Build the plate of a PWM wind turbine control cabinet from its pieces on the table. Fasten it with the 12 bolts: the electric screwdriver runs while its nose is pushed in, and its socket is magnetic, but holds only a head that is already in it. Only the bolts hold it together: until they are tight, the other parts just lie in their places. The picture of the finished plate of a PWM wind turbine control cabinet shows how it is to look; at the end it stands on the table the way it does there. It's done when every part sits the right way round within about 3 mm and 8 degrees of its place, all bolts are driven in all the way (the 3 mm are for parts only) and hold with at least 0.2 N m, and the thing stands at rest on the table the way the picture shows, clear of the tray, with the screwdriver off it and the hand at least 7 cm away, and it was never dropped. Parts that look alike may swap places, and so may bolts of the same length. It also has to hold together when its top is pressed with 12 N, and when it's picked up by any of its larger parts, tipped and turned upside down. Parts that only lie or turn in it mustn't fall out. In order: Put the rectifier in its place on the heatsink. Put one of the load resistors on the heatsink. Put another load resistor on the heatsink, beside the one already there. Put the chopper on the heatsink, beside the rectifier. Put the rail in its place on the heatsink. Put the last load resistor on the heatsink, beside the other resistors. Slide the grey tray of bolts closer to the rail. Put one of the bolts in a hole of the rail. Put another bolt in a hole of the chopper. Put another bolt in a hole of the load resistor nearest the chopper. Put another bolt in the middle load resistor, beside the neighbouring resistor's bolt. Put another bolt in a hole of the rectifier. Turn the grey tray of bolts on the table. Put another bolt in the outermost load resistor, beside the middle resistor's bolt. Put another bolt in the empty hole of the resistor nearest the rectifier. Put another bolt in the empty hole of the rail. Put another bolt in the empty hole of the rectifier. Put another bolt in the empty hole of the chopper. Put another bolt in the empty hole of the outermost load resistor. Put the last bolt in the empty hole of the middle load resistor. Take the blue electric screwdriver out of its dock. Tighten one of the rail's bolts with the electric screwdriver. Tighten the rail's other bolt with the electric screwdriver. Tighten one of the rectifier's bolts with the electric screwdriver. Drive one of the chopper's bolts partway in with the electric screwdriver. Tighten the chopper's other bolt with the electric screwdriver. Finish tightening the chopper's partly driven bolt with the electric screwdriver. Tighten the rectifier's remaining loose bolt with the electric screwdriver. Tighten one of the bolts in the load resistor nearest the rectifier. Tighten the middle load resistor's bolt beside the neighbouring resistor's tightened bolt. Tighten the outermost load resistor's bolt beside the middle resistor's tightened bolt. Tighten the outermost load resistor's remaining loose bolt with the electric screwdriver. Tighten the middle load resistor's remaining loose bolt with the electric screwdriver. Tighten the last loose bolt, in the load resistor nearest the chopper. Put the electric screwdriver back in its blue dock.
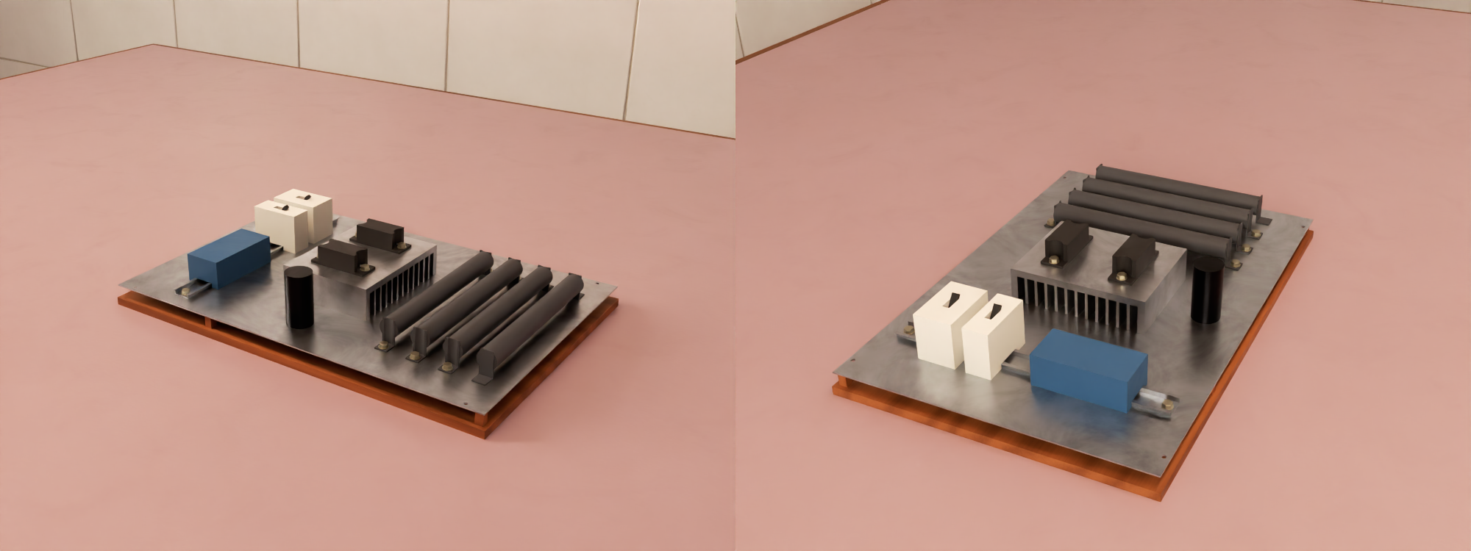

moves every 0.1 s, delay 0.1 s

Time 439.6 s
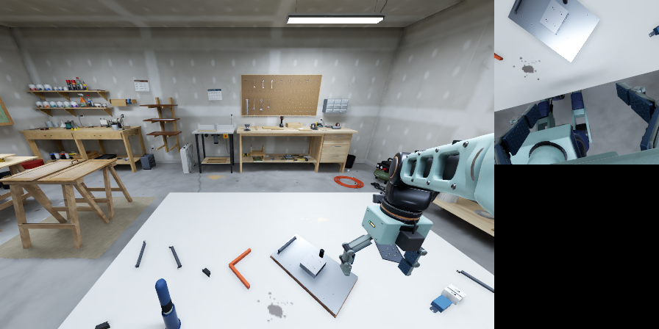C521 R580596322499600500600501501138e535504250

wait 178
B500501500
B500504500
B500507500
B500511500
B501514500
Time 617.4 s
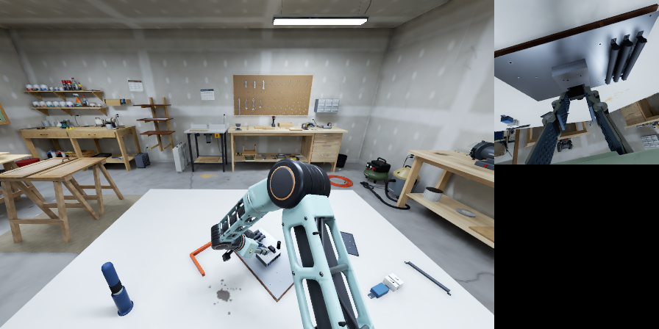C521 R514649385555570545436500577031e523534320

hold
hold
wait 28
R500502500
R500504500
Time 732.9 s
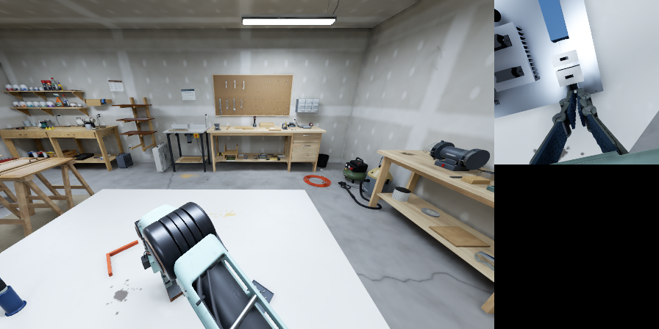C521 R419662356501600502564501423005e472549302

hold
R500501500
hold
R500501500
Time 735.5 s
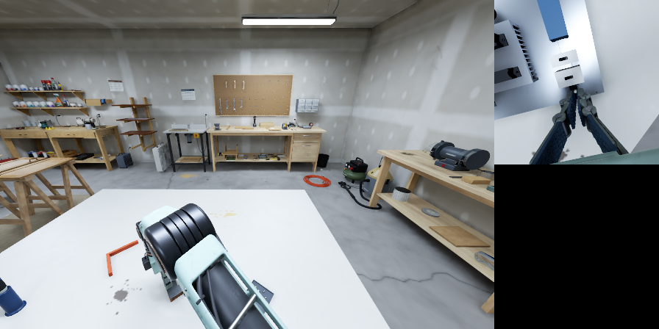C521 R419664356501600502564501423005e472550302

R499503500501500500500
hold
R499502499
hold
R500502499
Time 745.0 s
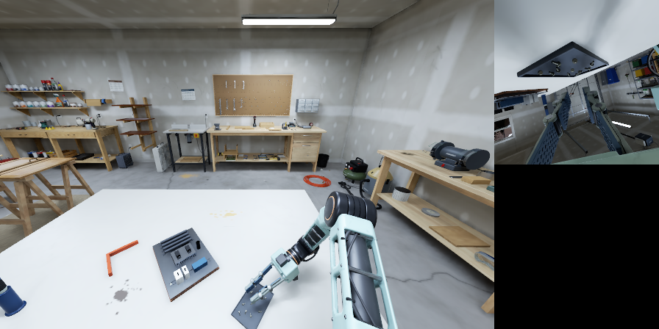C521 R506660346417533455548500412028e562562334

R502505499
hold
R500500500500500499500
hold
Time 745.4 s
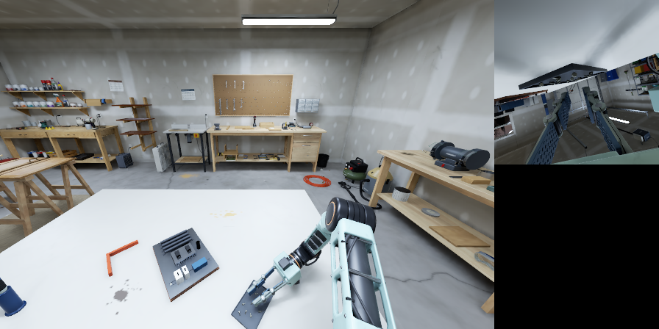C521 R507663346416530454548500412028e563566335

hold
hold
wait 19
R500501500500500500491
R500502500
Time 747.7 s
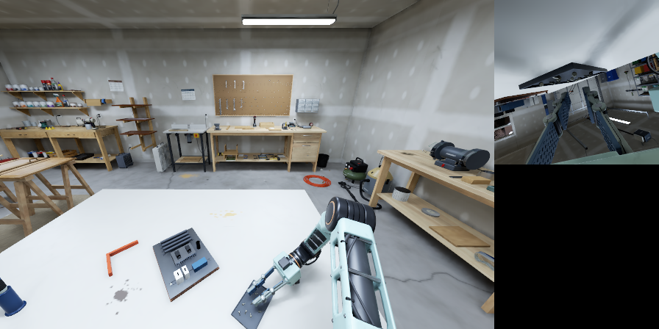C521 R507663346417531454548500412028e563565335

R500504500500501500484
R500506500
R501507500
R501508500
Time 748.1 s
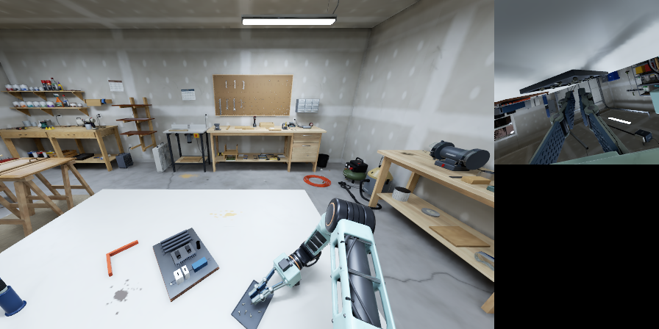C521 R507665346416531455547500412011e563567335

R500508500
R500508500
R500506500
R500504500500501500500
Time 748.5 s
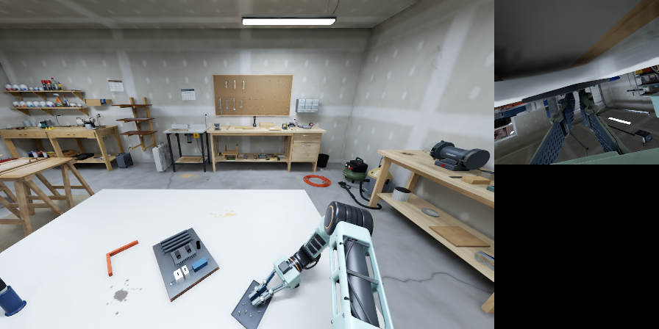C521 R508668346416531455547500412011e563570336

hold
R500501500
hold
hold
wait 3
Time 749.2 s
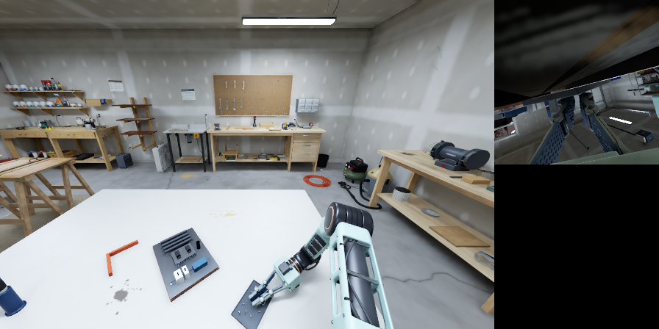C521 R507669346416530456547500412011e564571336

hold
R500501500500500500494
R500501500500500500494
R500501500500500500495
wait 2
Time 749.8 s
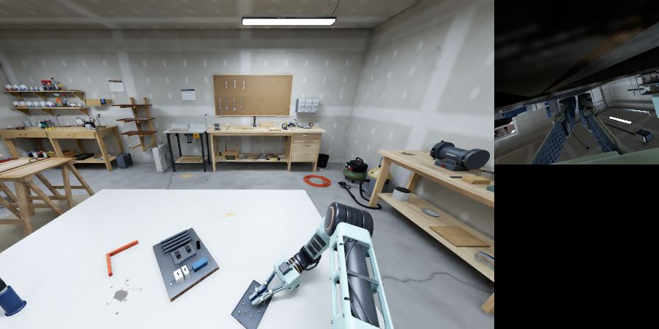C521 R508669346416530455547500412006e564571336

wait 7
R500500500
R500499500
R500497500
R500495500
R499491501
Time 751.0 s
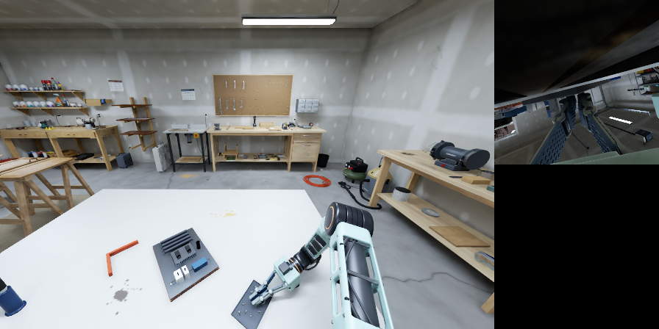C521 R508668346416530456547500412006e564570336

R498488501502499499500
R493483502505498499500
R488478504507498499500
R484475507511497498500
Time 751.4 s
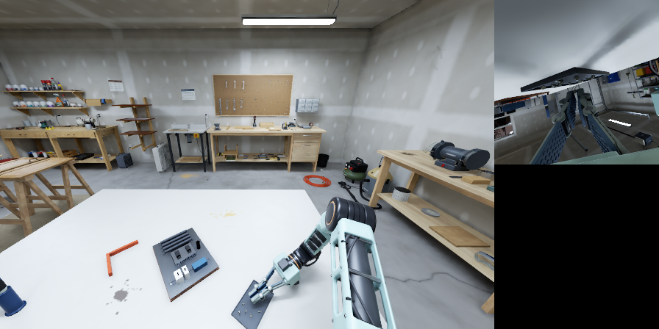C521 R505662347417533456548504412006e562561333

R481474509514495498500
R479478509515494498500
R477484509516494498500
R477489510516494497500
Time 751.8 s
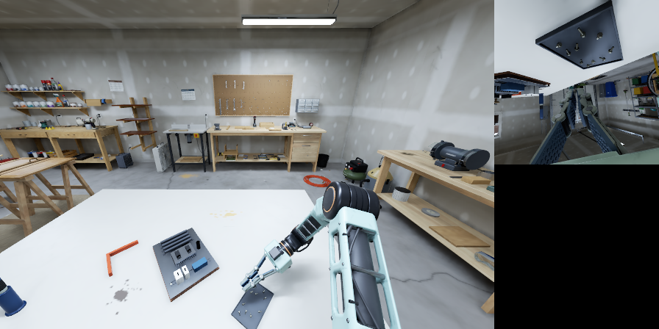C521 R498652350421544458554518418006e556550330

R476493510516493497500
R477497510515493497500
R477498510515492497500
R477499510515492497500
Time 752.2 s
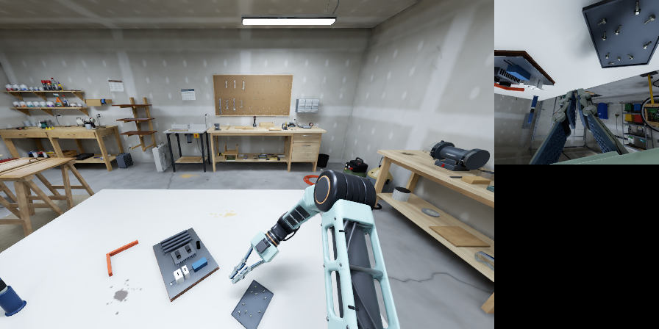C521 R487649354427557462563534430006e549542326

R476499510516492496500
R477500510515491496500
R477500510514490496500
R477500510514490496500
